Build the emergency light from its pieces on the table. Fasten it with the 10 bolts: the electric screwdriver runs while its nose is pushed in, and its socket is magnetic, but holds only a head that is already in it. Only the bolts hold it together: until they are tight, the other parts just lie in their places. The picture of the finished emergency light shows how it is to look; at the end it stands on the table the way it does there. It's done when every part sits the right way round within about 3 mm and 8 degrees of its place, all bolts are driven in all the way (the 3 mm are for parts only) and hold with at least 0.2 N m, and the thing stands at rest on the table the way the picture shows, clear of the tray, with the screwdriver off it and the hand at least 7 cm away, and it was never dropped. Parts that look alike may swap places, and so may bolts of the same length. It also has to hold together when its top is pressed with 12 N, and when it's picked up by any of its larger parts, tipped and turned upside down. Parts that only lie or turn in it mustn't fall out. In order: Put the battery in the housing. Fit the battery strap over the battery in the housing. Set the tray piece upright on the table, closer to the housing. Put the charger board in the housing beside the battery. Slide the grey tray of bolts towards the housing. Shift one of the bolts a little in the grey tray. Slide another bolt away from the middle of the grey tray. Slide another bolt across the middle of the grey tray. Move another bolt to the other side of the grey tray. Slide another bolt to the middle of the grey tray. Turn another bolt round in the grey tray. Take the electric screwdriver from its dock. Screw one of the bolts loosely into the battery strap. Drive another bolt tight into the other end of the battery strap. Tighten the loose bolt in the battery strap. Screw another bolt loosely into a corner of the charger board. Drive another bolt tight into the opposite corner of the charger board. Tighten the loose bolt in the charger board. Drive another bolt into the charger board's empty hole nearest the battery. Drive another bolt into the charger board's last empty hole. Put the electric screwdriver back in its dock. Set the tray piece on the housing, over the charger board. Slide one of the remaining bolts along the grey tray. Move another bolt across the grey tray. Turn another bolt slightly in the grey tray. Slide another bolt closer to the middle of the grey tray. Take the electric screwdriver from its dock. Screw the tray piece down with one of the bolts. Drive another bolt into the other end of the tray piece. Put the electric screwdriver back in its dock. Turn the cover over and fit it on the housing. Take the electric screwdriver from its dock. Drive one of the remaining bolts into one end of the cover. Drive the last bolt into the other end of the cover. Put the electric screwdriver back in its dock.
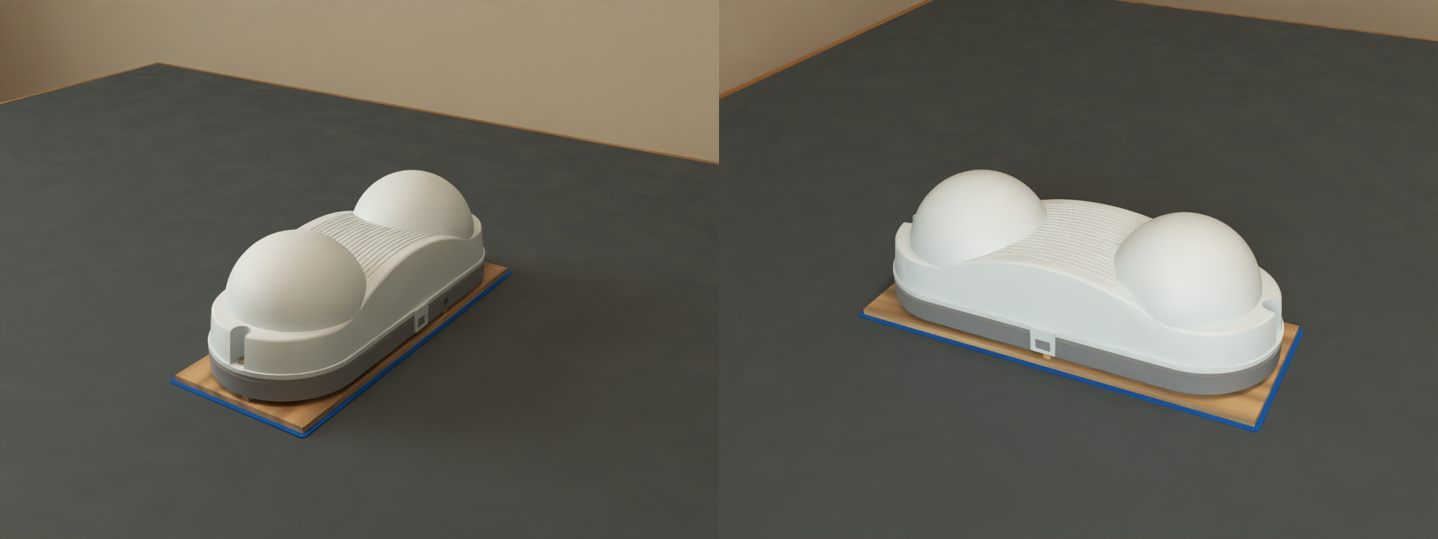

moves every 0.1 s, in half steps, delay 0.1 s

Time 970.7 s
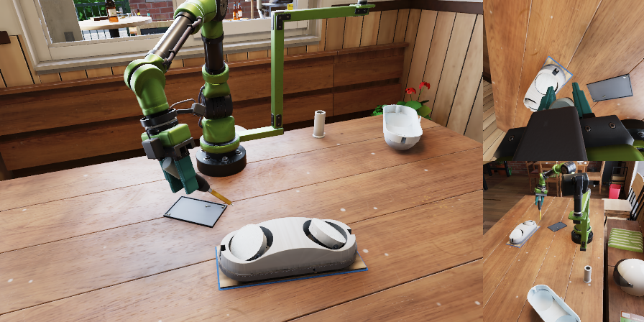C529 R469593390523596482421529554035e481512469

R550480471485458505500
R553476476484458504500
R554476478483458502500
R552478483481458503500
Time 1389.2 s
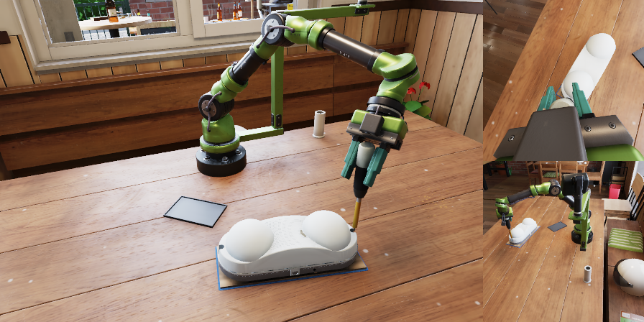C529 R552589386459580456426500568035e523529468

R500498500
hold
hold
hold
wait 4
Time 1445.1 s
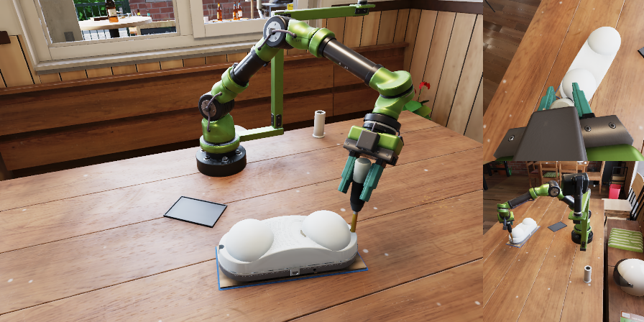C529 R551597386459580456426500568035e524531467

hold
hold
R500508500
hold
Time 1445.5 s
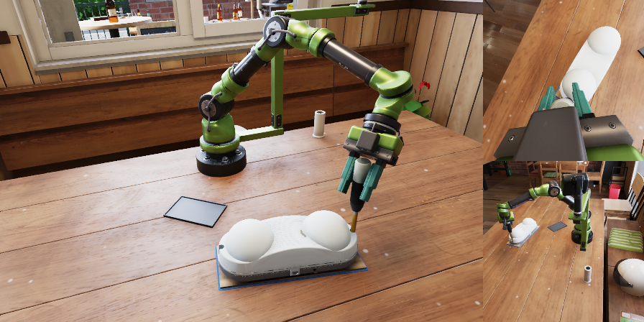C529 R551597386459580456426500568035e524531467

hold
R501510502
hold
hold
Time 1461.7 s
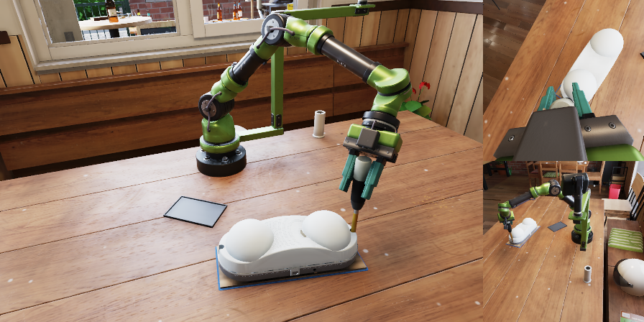C529 R551596386461580454423500564035e523529468

R501458502
R501438506503498501500
R501430515505496502500
R504438527511488504500
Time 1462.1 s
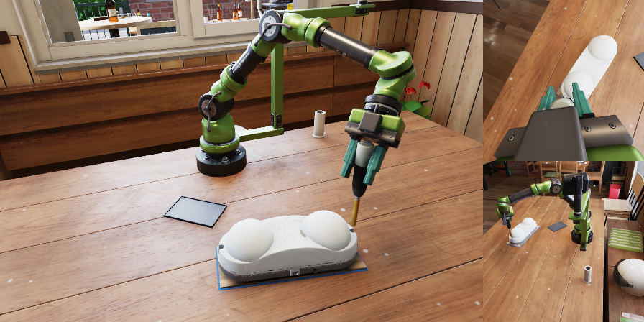C529 R552587387462580454423499563035e522528469

R507460537520476504500
R512482537525466505500
R514494529528464506500
R519502524528464506500
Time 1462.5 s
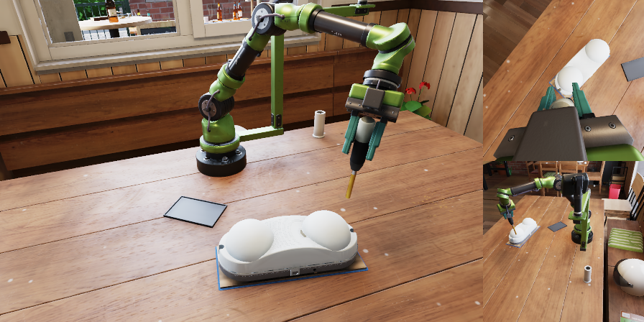C529 R553579393466585459413489549035e517523472

R520506523527464505500
R520508528526462503500
R522510531526462503500
R521512534524462504500
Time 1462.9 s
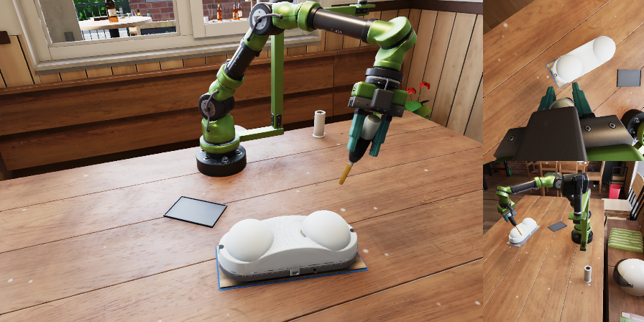C529 R558581400474592470404478515035e516523471

R523512538523460502500
R525510541523460502500
R525510546525462501500
R524512548522460500500
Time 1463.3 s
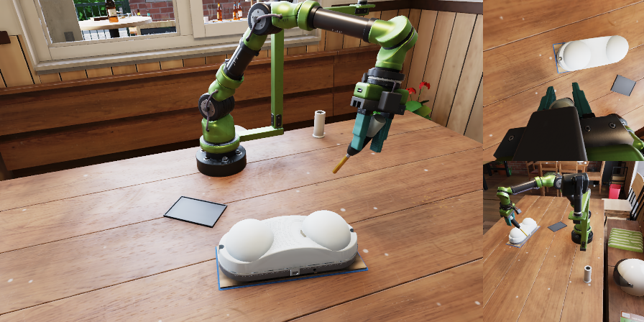C529 R563583409480596480405477481035e515522470

R524510553521460498500
R524510557521460498500
R523508560521460498500
R521506561521460498500
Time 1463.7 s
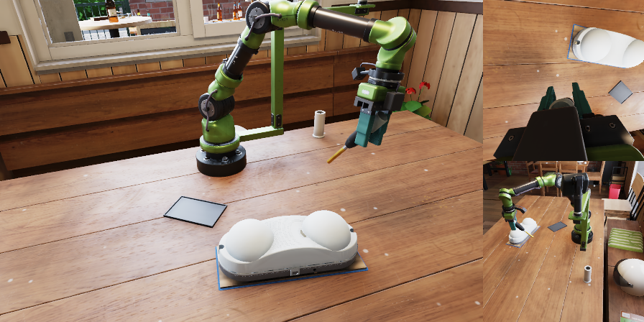C529 R569586421486599491415483450035e514521471

R520504564521458496500
R519504566520458495500
R519504569520460495500
R518502572520460495500
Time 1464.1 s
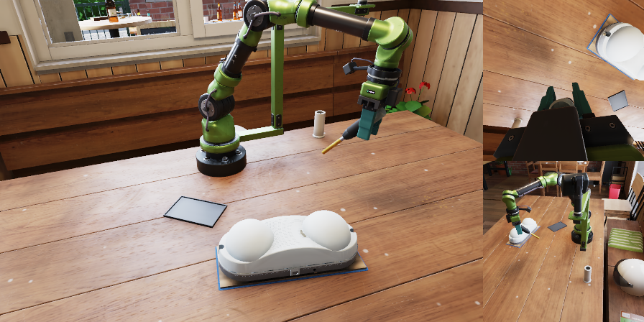C529 R573587435490600502436495424035e512520473

R517498574520458495500
R516496577519458493500
R514494578519460493500
R513492576518460491500
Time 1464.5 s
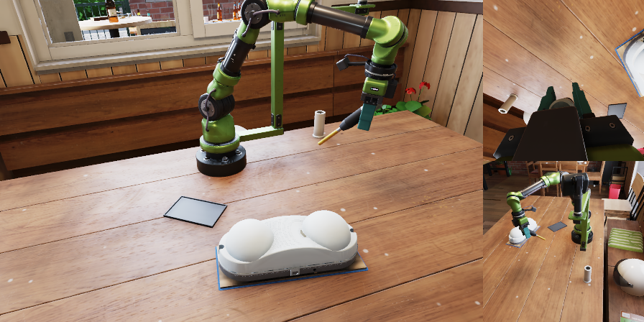C529 R577587452493599514463510408035e510518475

R511490577518458491500
R510490578518458491500
R509488576517460489500
R507486577517460489500
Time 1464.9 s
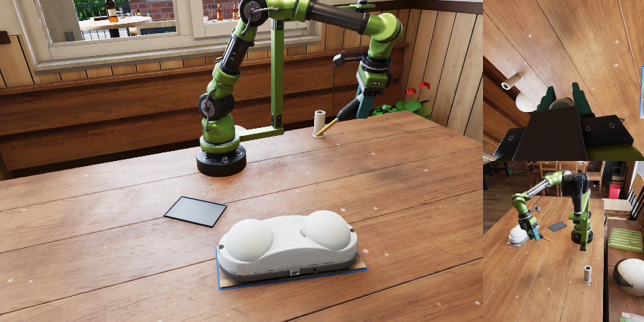C529 R579585469494597525495525403035e509517477

R505484578516460488500
R504482576518460487500
R503482574518460487500
R502482572518460487500
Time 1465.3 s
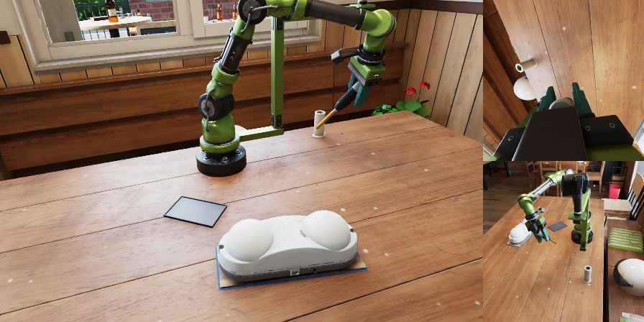C529 R580582486494593535528536411035e508516479

R500482572517460485500
R497480571517460485500
R495478567517462485500
R494478563516462483500
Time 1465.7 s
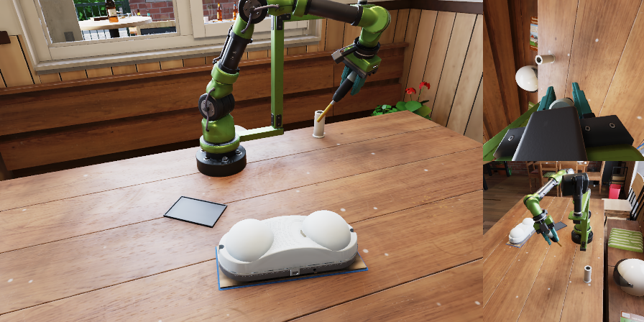C529 R580578502492589545557541429035e507515480

R492480560518462482500
R490478556518462482500
R489478555518462482500
R487480551517464480500
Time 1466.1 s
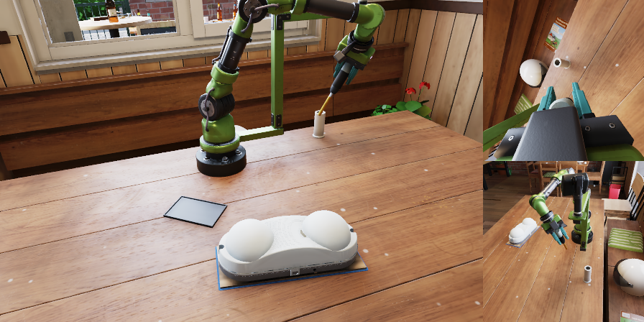C529 R578573515490583554580539455035e507515481

R486480549519464479500
R486480547519464479500
R484482544519464479500
R484484539519464479500
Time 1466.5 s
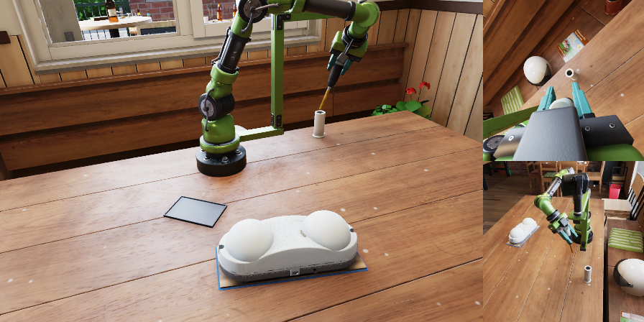C529 R575569526486577563594529485035e506514481

R483488538519466479500
R484492539520466477500
R487496542520466477500
R492508546517470480500
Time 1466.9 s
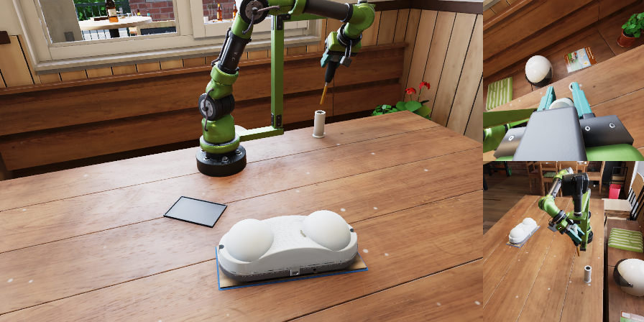C529 R571567535481570569598512514035e506515479

R496526551514478484500e523510502
R497542544508486489500
R497554526504494496500
R496556515499500498500
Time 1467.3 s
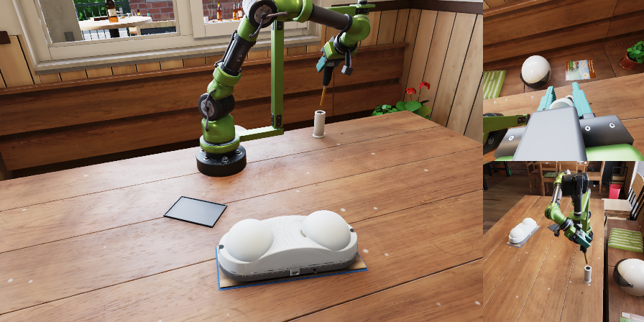C529 R570574545477565572595500530035e511517479

R497550513492500497500
R497548517485500496500
R494548519484500495500
R493550517484502495500
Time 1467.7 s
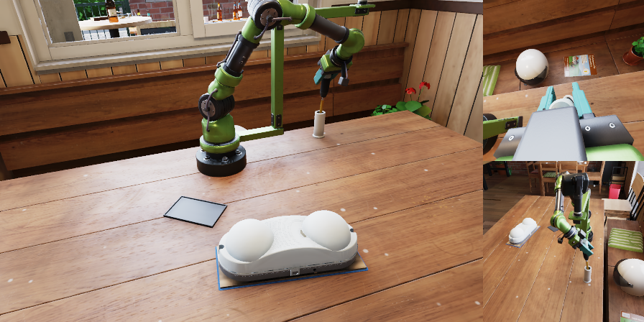C529 R569586549479571568595500530035e514519480

R496550515484502495500
R495546513487500495500
R497540508490500498500
R498526505
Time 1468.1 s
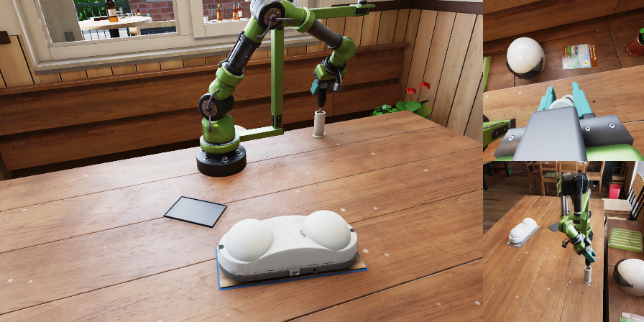C529 R568597552482578560595500530035e516519483

R499510503497500499500
hold
hold
hold
hold
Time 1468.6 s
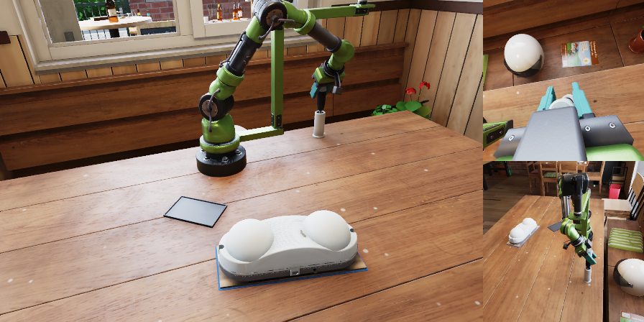C529 R568599552482579558596500530035e518520484

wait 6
R500502500
R500510500
R500516500
R500516500
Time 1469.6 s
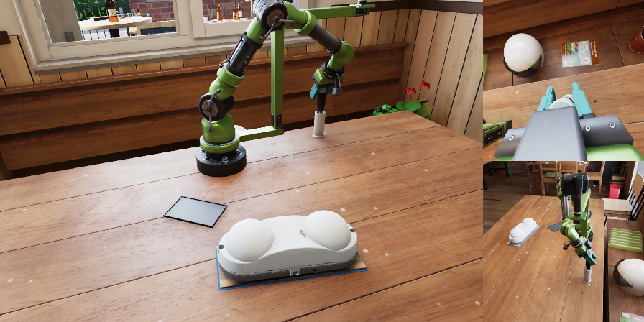C529 R568601552482579558596500530035e518520484

R500512500
R500508500
R500504500
hold
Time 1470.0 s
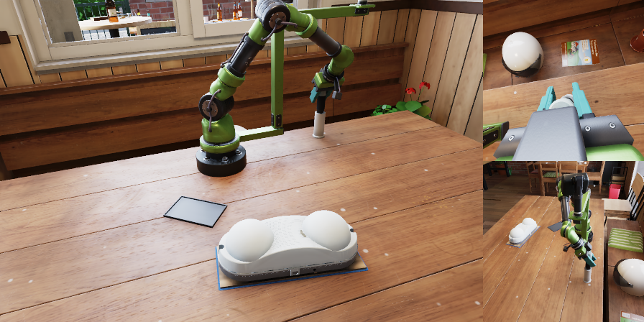C529 R568604552482579558596500530035e520521483

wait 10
R500500500500500500520
hold
hold
hold
hold
hold
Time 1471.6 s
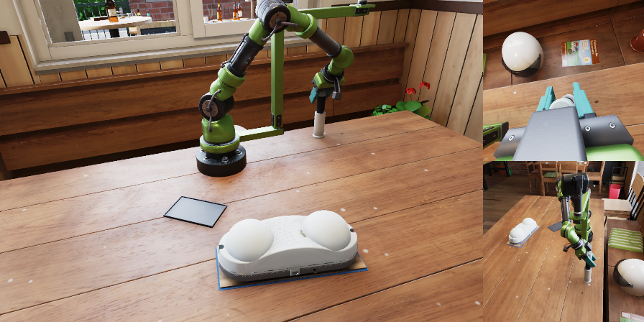C529 R568604553482579558596500530045e520521483

hold
hold
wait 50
R504488489
R507468474
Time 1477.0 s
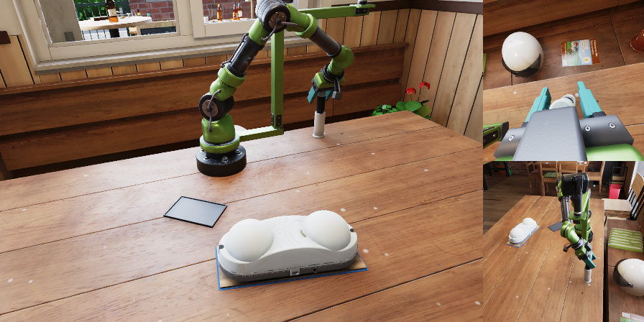C529 R568603552482579558596500530055e520521483

R510454466
R512452465
R512452465
R509454464
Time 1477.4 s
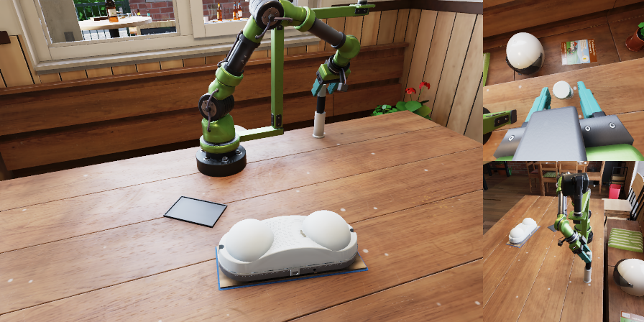C529 R570594545482579558596500530055e515519482

R507466474
hold
hold
R500500500
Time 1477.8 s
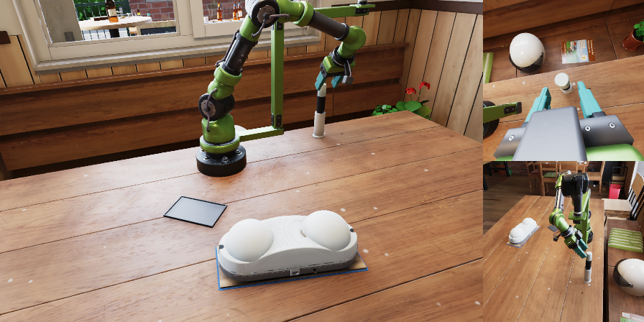C529 R571588541482579558596500530055e513518481

hold
hold
hold
hold
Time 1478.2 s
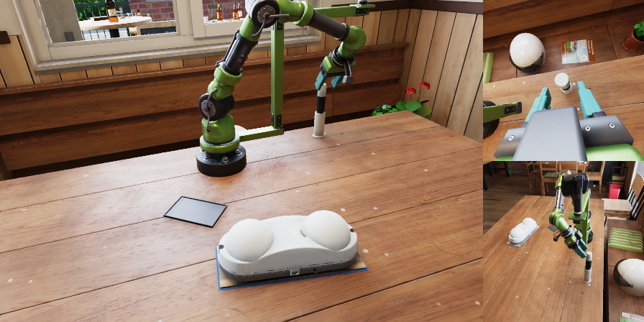C529 R571588541482579558596500530055e513518481

hold
hold
hold
hold
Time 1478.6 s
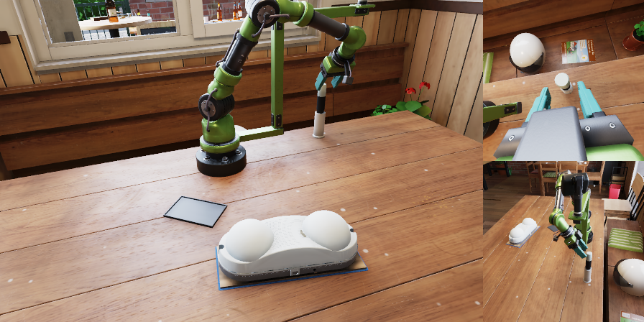C529 R571588541482579558596500530055e513518481

done
